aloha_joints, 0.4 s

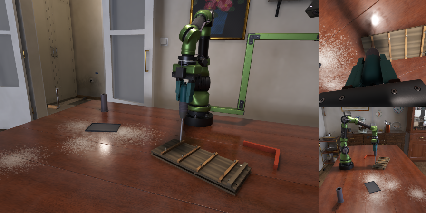R joints -22 2 -25 112 -21 77 -2, 336 -15 205, 1 -2 -100, 38 93 -1, 34. Camera 1030 119 371, -91 -30 -27, -32 95 3
[-0.384, 0.041, -0.431, 1.955, -0.368, 1.341, -0.037, 0.36]

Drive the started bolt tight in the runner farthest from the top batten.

[-0.383, 0.045, -0.431, 1.966, -0.356, 1.321, -0.031, 0.25]
